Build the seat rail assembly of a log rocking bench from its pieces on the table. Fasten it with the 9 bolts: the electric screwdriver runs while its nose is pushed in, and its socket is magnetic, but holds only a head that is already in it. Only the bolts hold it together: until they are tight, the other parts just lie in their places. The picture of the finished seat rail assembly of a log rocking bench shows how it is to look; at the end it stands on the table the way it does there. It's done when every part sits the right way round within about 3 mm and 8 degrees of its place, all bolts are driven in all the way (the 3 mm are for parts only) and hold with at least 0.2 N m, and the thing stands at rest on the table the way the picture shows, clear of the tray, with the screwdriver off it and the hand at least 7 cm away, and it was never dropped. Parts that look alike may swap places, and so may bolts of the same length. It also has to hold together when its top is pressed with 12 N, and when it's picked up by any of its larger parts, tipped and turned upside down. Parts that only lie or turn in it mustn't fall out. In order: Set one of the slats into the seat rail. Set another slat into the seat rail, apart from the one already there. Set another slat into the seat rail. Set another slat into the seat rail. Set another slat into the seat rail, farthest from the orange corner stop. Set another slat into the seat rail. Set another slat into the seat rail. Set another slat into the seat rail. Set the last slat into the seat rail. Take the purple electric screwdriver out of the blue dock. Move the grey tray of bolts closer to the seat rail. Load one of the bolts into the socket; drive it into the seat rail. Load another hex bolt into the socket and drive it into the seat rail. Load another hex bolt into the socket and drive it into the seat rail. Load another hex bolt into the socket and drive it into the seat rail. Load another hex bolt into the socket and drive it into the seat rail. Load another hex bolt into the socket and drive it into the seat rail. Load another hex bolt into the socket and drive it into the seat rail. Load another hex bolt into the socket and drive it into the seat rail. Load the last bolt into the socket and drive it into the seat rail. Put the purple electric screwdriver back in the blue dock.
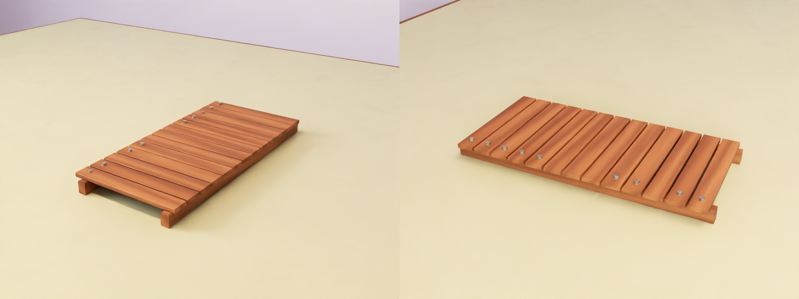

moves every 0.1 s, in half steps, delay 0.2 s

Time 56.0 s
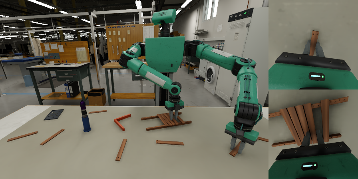C520 R562623440501600499598500521024e488526479 L620628375500600500443500582019e666540450

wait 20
R498494503 L498494503
R498478503 L498482503
R498460503504504498500 L499466502e503482495
R499452506518514494500e493488500 L498448503500500504500
R497454512534526491508 L494438506502498508500
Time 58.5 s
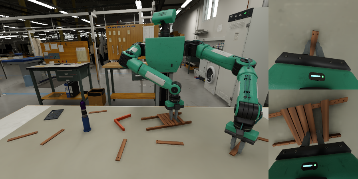C520 R562621440501600499598500521024e487525479 L620627375501600500443500582019e666540450

R496454514546538486500 L485430512502498515500
R494456517555544483500 L474428524503498521500
R491454515558546482500 L460426534505496526500
R491456515558546482500 L450434542505496529500
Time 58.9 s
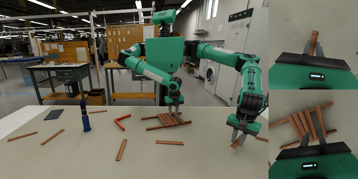C520 R561610442511596524599489497032e483526480 L618613376492600501442495581019e674533451

R492458514557548484500 L446442544507496530500
R493460512559546485500 L444444545508494533500
R491460511559546485500 L442444548509494534500
R490460508559546485500 L443442550511494535500e520500513
